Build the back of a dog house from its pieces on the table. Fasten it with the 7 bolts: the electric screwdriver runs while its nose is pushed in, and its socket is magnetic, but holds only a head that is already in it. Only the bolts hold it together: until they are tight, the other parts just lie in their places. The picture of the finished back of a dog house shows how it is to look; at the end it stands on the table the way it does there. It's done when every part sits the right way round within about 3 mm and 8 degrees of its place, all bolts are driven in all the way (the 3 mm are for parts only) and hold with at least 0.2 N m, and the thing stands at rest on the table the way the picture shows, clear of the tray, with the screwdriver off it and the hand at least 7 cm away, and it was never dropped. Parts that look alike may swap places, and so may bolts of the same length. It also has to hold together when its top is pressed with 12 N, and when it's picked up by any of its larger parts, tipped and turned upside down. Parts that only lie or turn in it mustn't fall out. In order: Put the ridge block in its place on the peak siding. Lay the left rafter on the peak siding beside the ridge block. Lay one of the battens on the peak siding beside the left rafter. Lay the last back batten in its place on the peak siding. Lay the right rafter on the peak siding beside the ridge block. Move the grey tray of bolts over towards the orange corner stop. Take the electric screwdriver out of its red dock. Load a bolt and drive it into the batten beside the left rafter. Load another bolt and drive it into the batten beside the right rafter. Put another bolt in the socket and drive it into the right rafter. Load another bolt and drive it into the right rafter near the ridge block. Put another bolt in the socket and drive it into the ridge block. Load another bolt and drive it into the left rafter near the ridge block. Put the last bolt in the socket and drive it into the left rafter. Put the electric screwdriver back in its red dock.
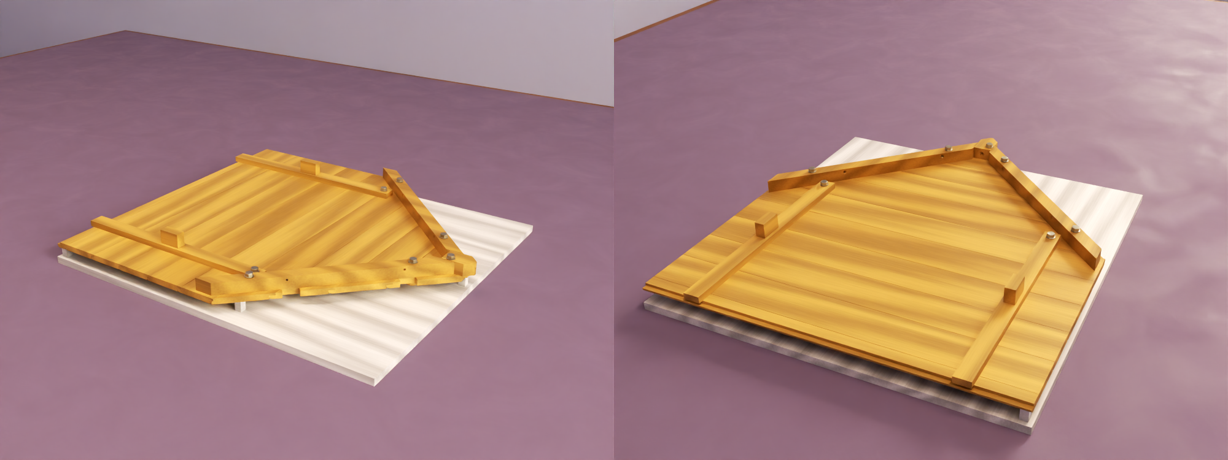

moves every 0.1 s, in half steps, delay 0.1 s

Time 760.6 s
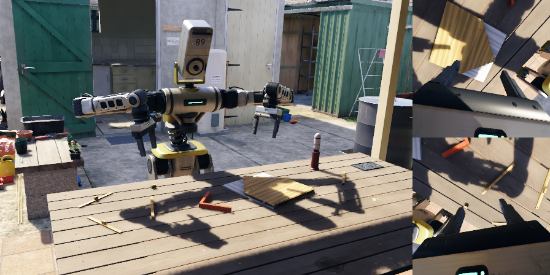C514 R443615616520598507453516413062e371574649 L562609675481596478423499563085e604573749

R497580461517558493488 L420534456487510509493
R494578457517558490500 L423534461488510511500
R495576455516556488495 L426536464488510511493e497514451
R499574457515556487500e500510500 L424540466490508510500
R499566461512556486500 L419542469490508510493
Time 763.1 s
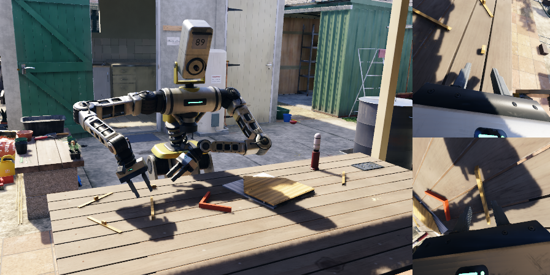C514 R442647598545589501411544487045e371579650 L459656664429561465456500590045e568624702

hold
hold
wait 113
L500500500500500500497
L494496499499500498507
L489492495500500497494
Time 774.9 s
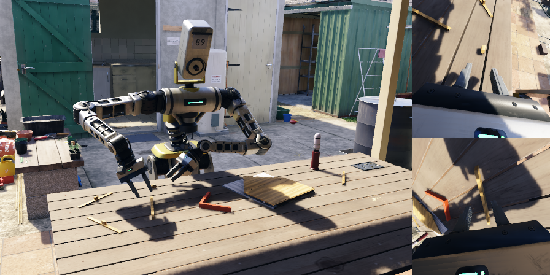C514 R442647598545589501411544487045e371579650 L459656664429561465456500590042e568624702

L479490491502498496500
L468494483504498492495
L458504478505498489500
L451514476505498489500
L452524478504500492500
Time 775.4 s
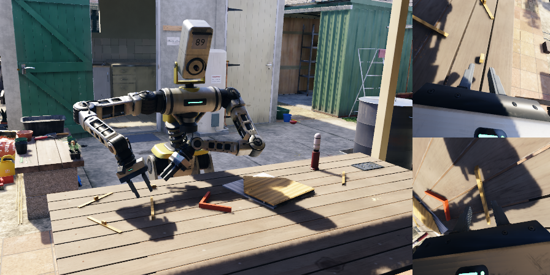C514 R442647598545589501411544487045e371579650 L451655660434567466455500589031e559624695

L460530482503500493500
L472526488502498496500
L483520493
L491514494500500500500
L497508495
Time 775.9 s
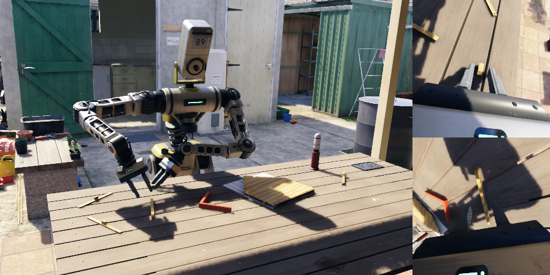C514 R442647598545589501411544487045e371579650 L442662656437571467454500589031e547626691

L498502497
hold
hold
L500500500500500500469
hold
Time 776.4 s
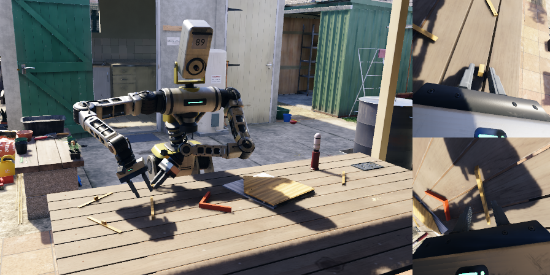C514 R442647598545589501411544487045e371579650 L442662656437571467454500589031e546626691

hold
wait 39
L500498500
L500494500
L503486500499502498500
L504476502492506496500
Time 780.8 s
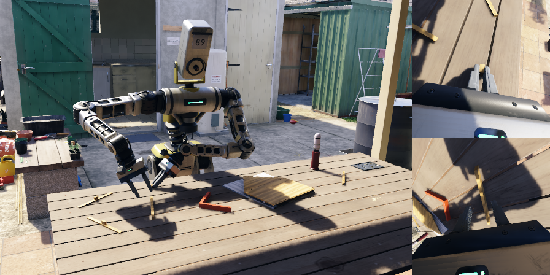C514 R442647598545589501411544487045e371579650 L442662656437571467454500589010e546626691

L506470501485514493500e511472477
L511466502476524487500
L518466502470534482500
L523472501462540478500
L526476501457544477500
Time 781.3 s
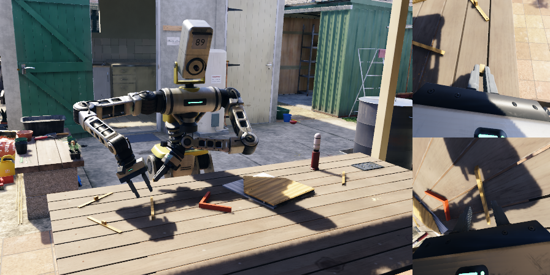C514 R442647598545589501411544487045e371579650 L445654656438571466472520594010e550617685

L528480505458546476500
L532484504458546476500
L535486505457546474500e528430480
L538486502457546474500
L537490501457546474500
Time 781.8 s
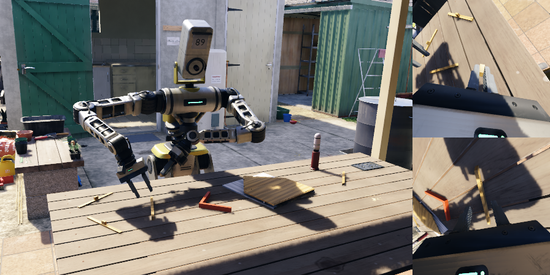C514 R442647598545589501411544487045e371579650 L453648657440571463521558579010e558600678

L537494503459546473500
L538498505459544473500
L538502505459544473500
L538506505459546473500e517458503
L538510502460546472500e525482511
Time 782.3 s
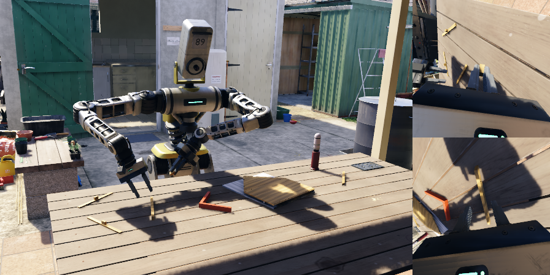C514 R442647598545589501411544487045e371579649 L464647658441571461563570532010e564583677

L537512503460546472500e530506518
L535514505459546470500e531514520
L535518505459544470500e529516521
L535520505459544470500e531516522
L533522501459546470500e528520522
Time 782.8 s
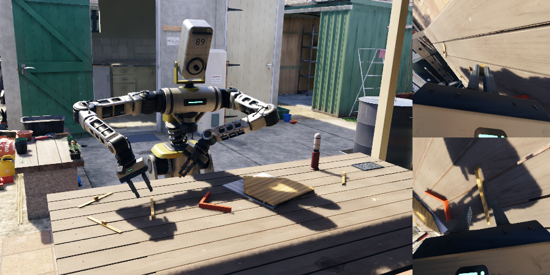C514 R442647598545589501411544487045e371579649 L474650659443571458582550474010e572583681

L528524502462546471500e525520521
L524524503463542472500e522526524
L520526503467538474500e522540531
R500502500 L514528502475530479500e520550532
L510524500482520486500e515546528
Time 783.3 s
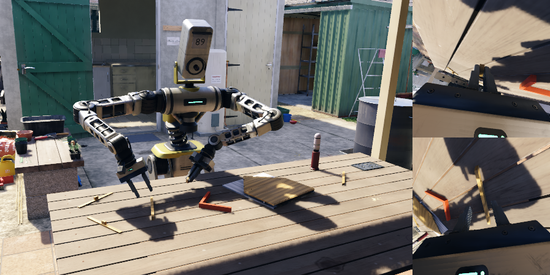C514 R442647598545589501411544487045e371579649 L481657660445571456570511430010e578591688

L504518499491510494500e508536521
L502514499496502498500
L499508498
L497504500500500500500e498508504
L499502498
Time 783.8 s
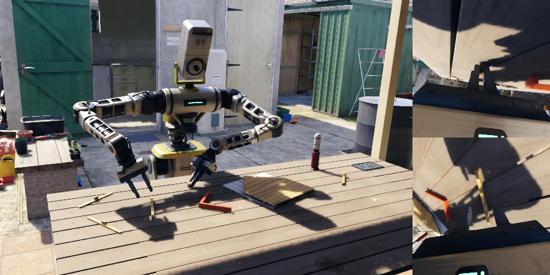C514 R442647598545589501411544487045e371579650 L483662660446571455564500423010e580599693

hold
hold
hold
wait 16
L500500500500500500516
hold
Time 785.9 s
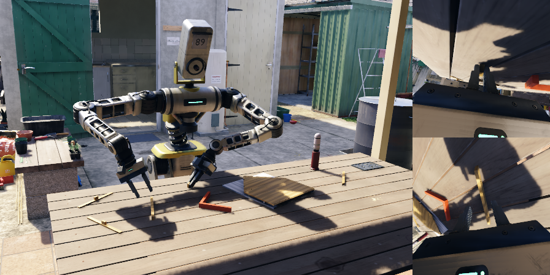C514 R442647598545589501411544487045e371579649 L483662660445571455564500423010e580599694

hold
hold
hold
L502494503e506504505
L507488507
L516484508504496495500e513502515
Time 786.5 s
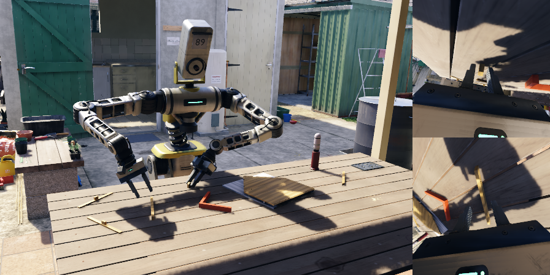C514 R442647598545589501411544487045e371579649 L483661660445571455564500423026e581600694

L522476507509490491503
L523474501517480486500e495482486
L521472492524470478503
L520474486532462472500
L520476483538456471503
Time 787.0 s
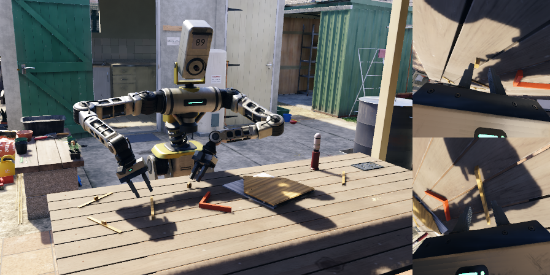C514 R442647598545589501411544487045e371579649 L488655661460581458574502433032e580596692

L520478483540456474500
L519482482543456477503
L518484480546456482500
L516486481548456485503
L513490484549456490500
